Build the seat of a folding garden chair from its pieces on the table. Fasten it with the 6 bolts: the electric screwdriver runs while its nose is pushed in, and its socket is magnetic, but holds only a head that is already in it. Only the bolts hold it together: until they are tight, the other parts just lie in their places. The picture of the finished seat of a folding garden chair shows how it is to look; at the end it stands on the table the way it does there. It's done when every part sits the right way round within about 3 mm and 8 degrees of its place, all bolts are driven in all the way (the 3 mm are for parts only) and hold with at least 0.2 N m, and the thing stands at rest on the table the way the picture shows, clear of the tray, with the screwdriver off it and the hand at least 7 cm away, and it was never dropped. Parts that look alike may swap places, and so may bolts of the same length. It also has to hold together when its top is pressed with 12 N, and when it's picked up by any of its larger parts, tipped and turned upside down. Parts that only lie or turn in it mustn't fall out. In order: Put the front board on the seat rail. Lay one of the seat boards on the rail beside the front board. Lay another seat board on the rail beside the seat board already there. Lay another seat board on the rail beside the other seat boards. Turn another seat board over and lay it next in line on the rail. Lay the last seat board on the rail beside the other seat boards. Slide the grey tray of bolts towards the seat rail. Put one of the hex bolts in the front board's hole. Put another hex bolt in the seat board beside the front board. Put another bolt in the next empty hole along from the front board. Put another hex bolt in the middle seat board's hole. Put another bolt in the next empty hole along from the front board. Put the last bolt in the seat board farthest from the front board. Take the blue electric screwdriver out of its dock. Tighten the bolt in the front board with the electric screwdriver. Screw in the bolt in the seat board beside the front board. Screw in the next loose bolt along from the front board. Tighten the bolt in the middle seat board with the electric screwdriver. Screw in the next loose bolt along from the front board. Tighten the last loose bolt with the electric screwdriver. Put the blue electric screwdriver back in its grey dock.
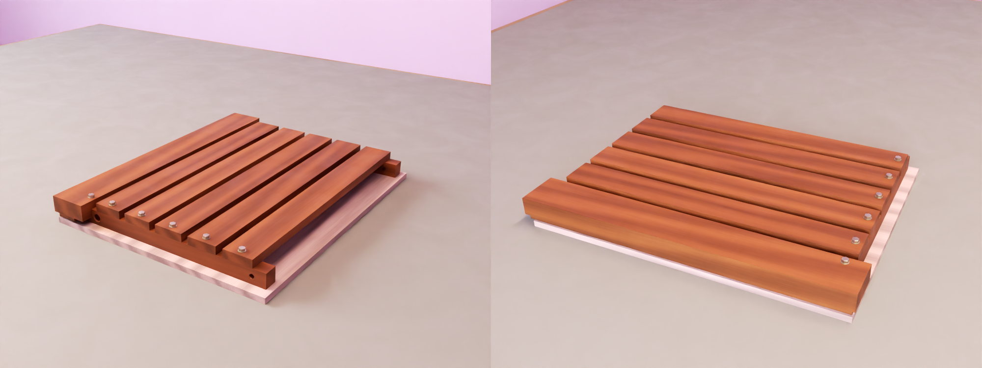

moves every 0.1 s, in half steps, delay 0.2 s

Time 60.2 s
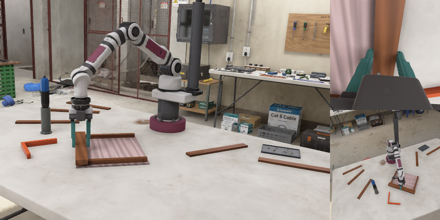C514 R431611550501600499403500475039

hold
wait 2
R500492502
R500480502
R500472502
R502474502
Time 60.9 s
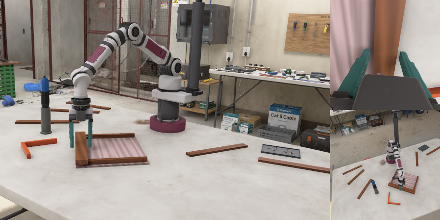C514 R431611550501600499403500475052

R502480500
hold
R500498500
hold
hold
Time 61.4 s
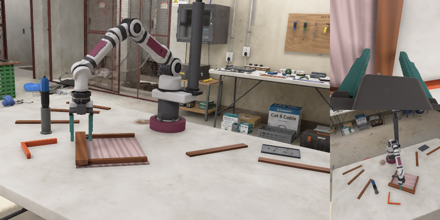C514 R431606551501600499403500475052

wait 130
R500498500
R498492498
R502484498500502500493
R516472498500504500500
R535466494500508500500
R558468489500516500500
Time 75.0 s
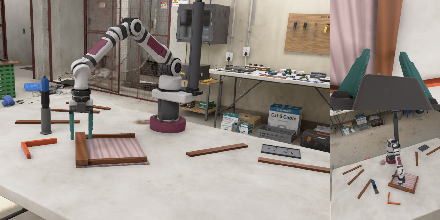C514 R432603550501600499403500476048

R576472485500522498500
R590478487500524498500
R596486490500526498500
R602490493500528498500
R608492493502528498500
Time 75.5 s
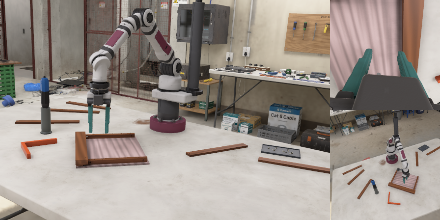C514 R450596547500600498400500493045

R607494495502526498500
R605494499500526496500
R604496503500528496500
R604496507500528496500
R605498511500528498500
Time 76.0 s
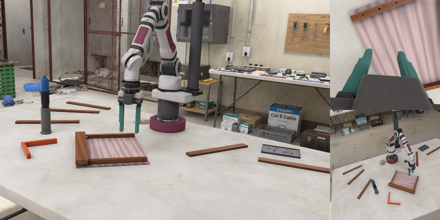C514 R478594546499600499402500518045

R603500513500528498500
R603500515500528496500
R600500519500528496500
R600506523500528496500
R599512527500530498500
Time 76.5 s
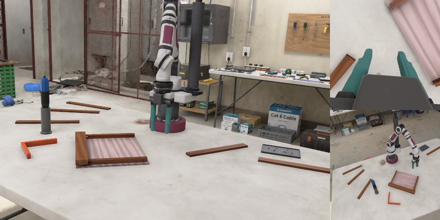C514 R506593549499600498410500543045

R597516526502530498500
R597516528502530496500
R599518533500530496500
R600520537500530496500
R598524539500530496500
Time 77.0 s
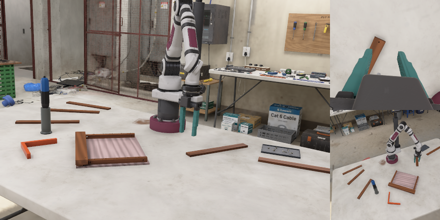C514 R531597556499600499425500566045

R596528538500530498500
R588534539500526498500
R574536540500524496500
R551538531502518496500
R530534520502510496500
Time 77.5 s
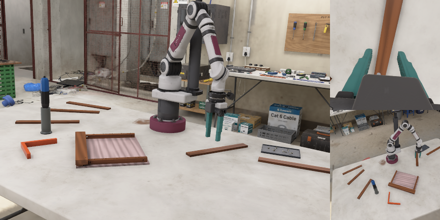C514 R555604566498600498444500583045

R515526508
R506516501500502498500
R500508498
hold
R500500500
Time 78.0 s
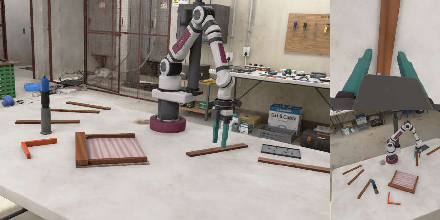C514 R561611569499600499450500587045

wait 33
R500502500
R498506500
R498510500
R498514498
R498516498
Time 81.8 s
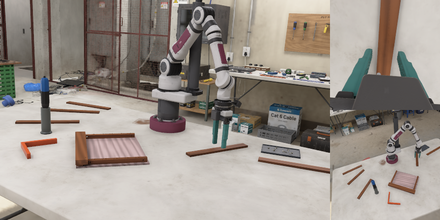C514 R561612569500600499450500587045

R498514500
R500508500
R500504500
hold
hold
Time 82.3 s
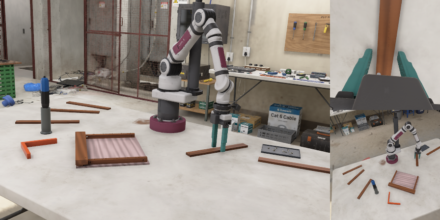C514 R560615569500600499450500587045

R500500500500500500460
R500500500500500500460
R500500500500500500460
R500500500500500500460
R500500500500500500470
hold
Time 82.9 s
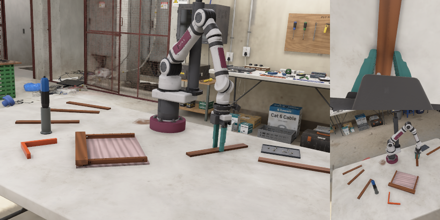C514 R560615569500600499450501587030

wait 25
R500498498
R500492498
R498484498
R492472497498496500500
R483462492498492500500
R460458483500486502500
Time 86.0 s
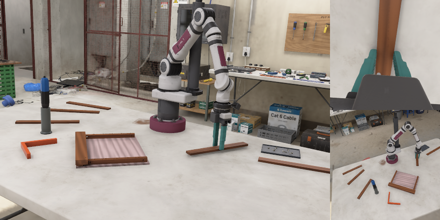C514 R560613568500600499450501587030

R437460474498478502500
R419466468498472502500
R408472464498468504500
R402474461495468505500
R402476463495468507500
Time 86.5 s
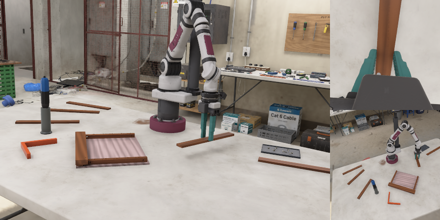C514 R545602562501600497434503575030

R397478469497468508500
R394480475497468508500
R395482473497468510500
R395488471499468510500
R394492477499468510500
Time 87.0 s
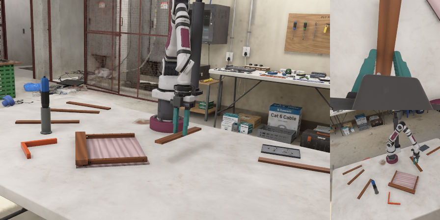C514 R519596554499600494415502552030

R396494481499468510500
R397496485501468510500
R395498487501470510500
R394498493503470510500
R393496499503470510500
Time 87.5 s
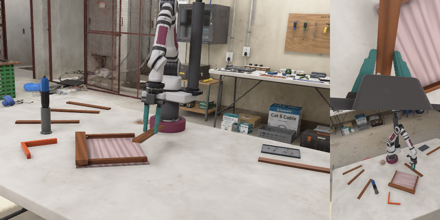C514 R492594549495600493403497525030

R395500503503470510500
R394508507505470509500
R392512509505470509500
R392516513505470511500
R399522516505472511500
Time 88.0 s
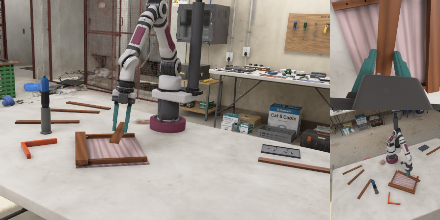C514 R464595550491599494401490497030

R416530514505476509500
R440534511505484507500
R465536508503492504500
R484530502
R494520499
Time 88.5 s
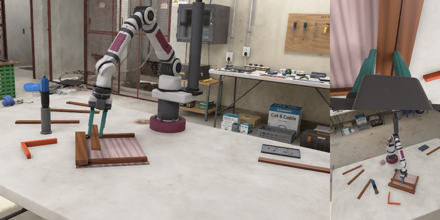C514 R442602553486599496404485476030

hold
R500502500500498500500
hold
hold
hold
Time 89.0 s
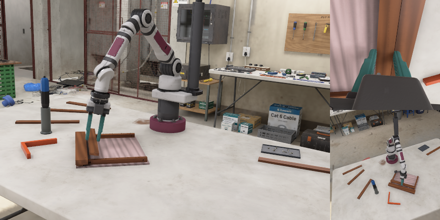C514 R441606553485599496404485475030

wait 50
R502504498
R502508498
R502512498500500502500
R504514499
R504512500498500502500
R502508500498500502515
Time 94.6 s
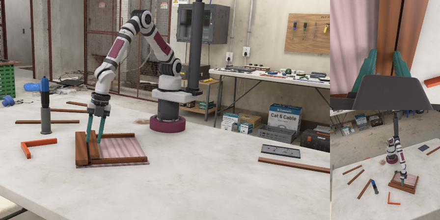C514 R442608553485599496404484475030

R498504500500500502507
hold
hold
R500500498
R498500498
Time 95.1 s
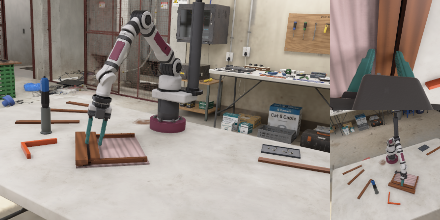C514 R442610553484599495405483475037

R496500500
R494500499
R494500497
R494500497
hold
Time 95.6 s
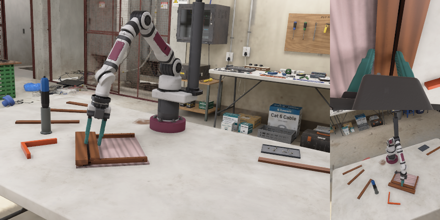C514 R441610553484599495405483475037

hold
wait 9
R500498502
R502494502
R506486503
R506480503
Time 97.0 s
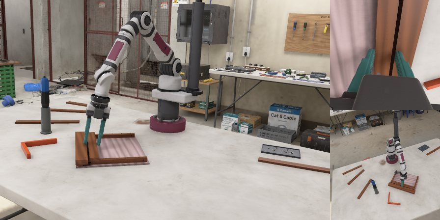C514 R441609553484599495405483475037

R504482502
R504488500
R502492500
hold
hold
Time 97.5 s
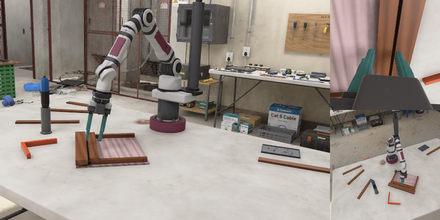C514 R442605553483598495405483475037

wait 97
R500496500
R502490500
R499480506500504498509
R491468521500510498500
R482464544500516498500
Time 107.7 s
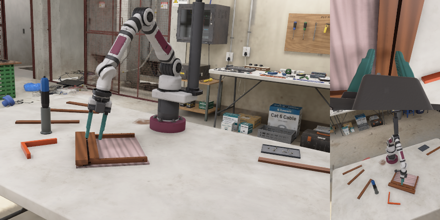C514 R442604553484599495405483475037

R477468570500524498500
R471476587499532496500
R466484596500536496500
R463490600500536496500
R461490604500536496500
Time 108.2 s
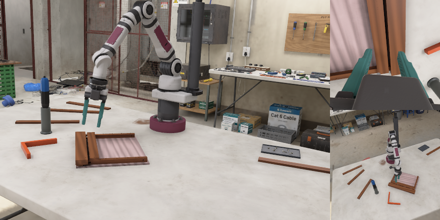C514 R436596569486599497401486496046

R461490604500538496500
R463494602502538498500
R465498602502538498500
R463500604500538496500
R459500604500538496500
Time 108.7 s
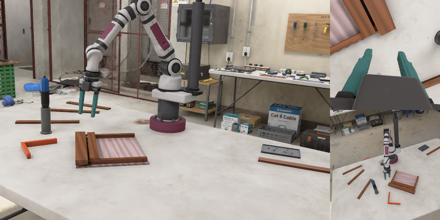C514 R425593595488599500405489530046

R453500603502536498500
R453500601502536498500
R457502601500538498500
R459504600500538498500
R459506600500536498500
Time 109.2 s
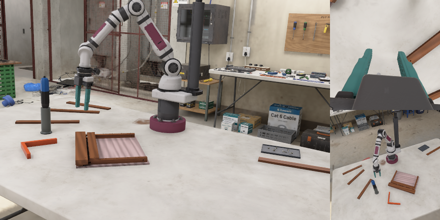C514 R413593622492600501420493560046

R459508602500536498500
R461512604500538498500
R461516602500538498500
R461518598500536498500
R461518598500536498500
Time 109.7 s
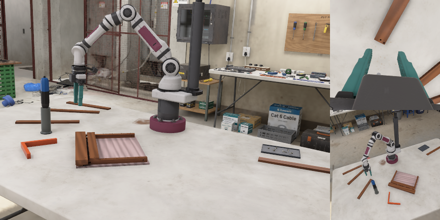C514 R402595648496600501445497584046

R461518600500538498500
R461518602500538500500
R459516598500536500500
R460518594500534500500
R465528588500532500500
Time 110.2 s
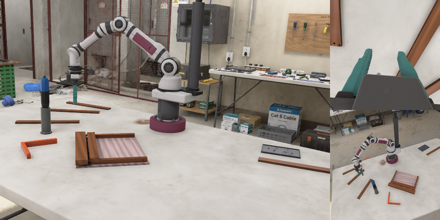C514 R391600674499600500476500597046

R471536571500526500500
R480540548500518500500
R487536527502510502500
R495526511
R498516502
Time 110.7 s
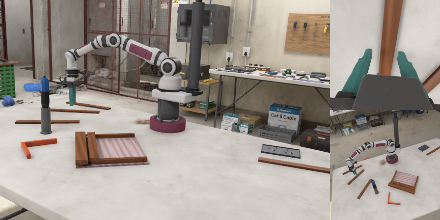C514 R383608692500600498499502600046

hold
hold
R500500500
hold
hold
hold
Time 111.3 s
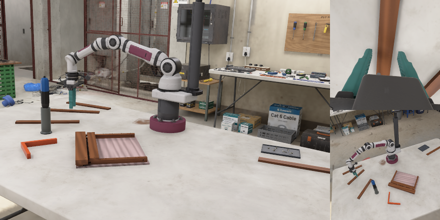C514 R383610693499600499500501600046

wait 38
R500504500
R500510498
R500514498
R500518500
R500518502
R500514500
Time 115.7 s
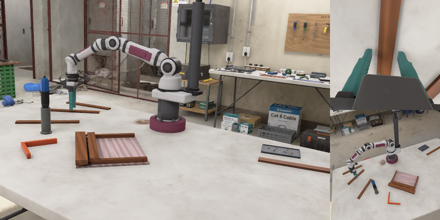C514 R383613692499600499500501600046

hold
R500502500
R500500500500500500460
R500500500500500500460
R500500500500500500460
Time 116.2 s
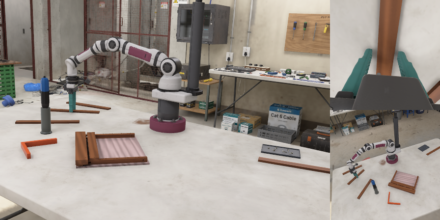C514 R383615692499600499500501600046

R500500500500500500467
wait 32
R500498500
R498492500
R500482498
R503468492500496500500
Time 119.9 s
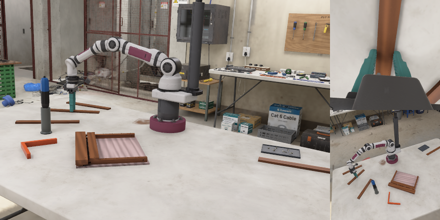C514 R383615692499600499500501600030

R510458481500492500500
R525454461500486498500
R539458442502482498500
R553464428502476500500
R561472419500472500500
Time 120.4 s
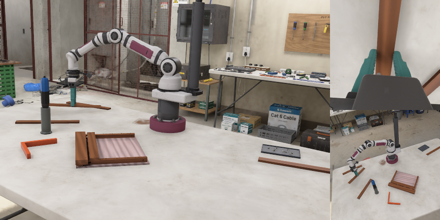C514 R387605686499600500492500600030

R559476413500470498500
R555478412502468498500
R555476414502468498500
R559474415500466500500
R559476415500466500500
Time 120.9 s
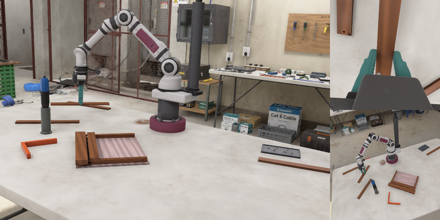C514 R402598665497600502466497594030

R559478415500466498500
R559482415500464498500
R559484413500464500500
R556488410500462502500
R552492410500460500500
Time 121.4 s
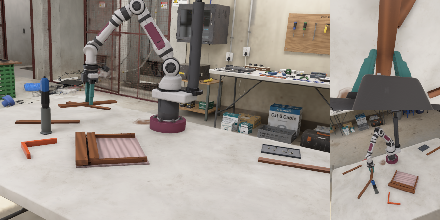C514 R418592642494600503438494578030

R548496405500460500500
R547500401500460502500
R543500397500460502500
R541498396500460502500
R538500394500458502500
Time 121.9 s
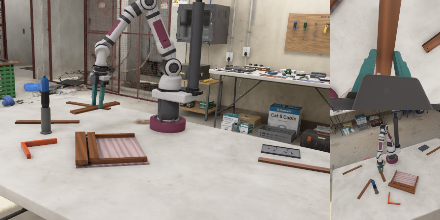C514 R432591618490599503414490551030

R534504393498460502500
R527506395498460500500
R521510394498462502500
R520516392498464502500
R520520392498464502500
